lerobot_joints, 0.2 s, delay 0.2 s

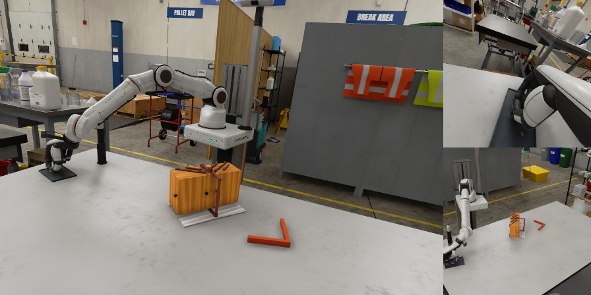R joints 14 69 58 139 -59 -38, 794 -331 1, 23 -12 -97, -16 -98 8, 0, tips 25 55 154, 26 77 157, 9 62 103, -14 58 92, -30 55 83. Torso joints 532. Base. Camera 1247 837 503, -81 -51 -30, -56 82 10
{"j1.pos": 13.8, "j2.pos": 68.6, "j3.pos": 58.5, "j4.pos": 139.2, "j5.pos": -59.2, "j6.pos": -37.7, "grip.pos": 0, "thumb_x.pos": 24.5, "thumb_y.pos": 55.2, "thumb_z.pos": 154.1, "index_x.pos": 26.5, "index_y.pos": 76.7, "index_z.pos": 156.6, "middle_x.pos": 9.2, "middle_y.pos": 61.7, "middle_z.pos": 103.3, "ring_x.pos": -14.2, "ring_y.pos": 57.7, "ring_z.pos": 91.8, "little_x.pos": -29.7, "little_y.pos": 55.4, "little_z.pos": 82.9, "t1.pos": 531.7, "forward.pos": 0.0, "left.pos": 0.0, "turn_left.pos": 0.0}

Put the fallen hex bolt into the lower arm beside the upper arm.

{"j1.pos": 13.8, "j2.pos": 67.7, "j3.pos": 58.7, "j4.pos": 139.9, "j5.pos": -59.8, "j6.pos": -38.4, "grip.pos": 0, "thumb_x.pos": 24.5, "thumb_y.pos": 55.3, "thumb_z.pos": 154.1, "index_x.pos": 26.8, "index_y.pos": 75.4, "index_z.pos": 156.5, "middle_x.pos": 9.2, "middle_y.pos": 61.7, "middle_z.pos": 101.0, "ring_x.pos": -14.2, "ring_y.pos": 57.9, "ring_z.pos": 90.4, "little_x.pos": -30.2, "little_y.pos": 56.3, "little_z.pos": 81.3, "t1.pos": 531.7, "forward.pos": 0.0, "left.pos": -0.1, "turn_left.pos": 0.0}
